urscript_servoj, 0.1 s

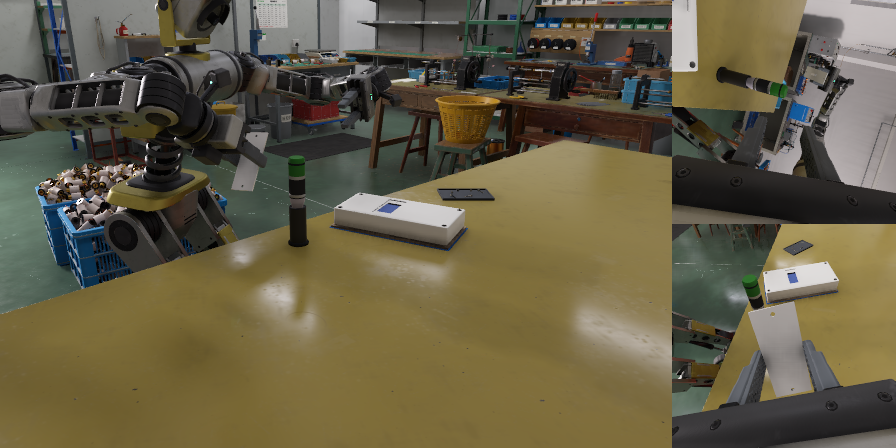R joints 86 100 -81 105 -37 75 -79, 355 -352 255, 25 77 -59, 97 -22 11, 44. L joints 61 57 -56 103 -38 67 20, 402 99 263, -18 -94 -29, -8 -28 96, 41. Torso joints 351. Base. Camera 768 -1191 490, -27 89 -36, 96 29 0
servoj([1.5065, 1.7477, -1.4054, 1.8346, -0.6534, 1.3145, -1.3839]) # right
rq_move(153) # right
servoj([1.0684, 0.9889, -0.9820, 1.7935, -0.6613, 1.1612, 0.3503]) # left
rq_move(160) # left
set_torso([0.351])
set_base([0.000, 0.000, 0.0000])

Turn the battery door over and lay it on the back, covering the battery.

servoj([1.5111, 1.7024, -1.4358, 1.9251, -0.5645, 1.1920, -1.3793]) # right
rq_move(176) # right
servoj([0.9154, 1.0557, -0.8969, 1.9474, -0.5215, 0.9244, 0.2904]) # left
rq_move(180) # left
set_torso([0.350])
set_base([0.000, 0.000, -0.0001])
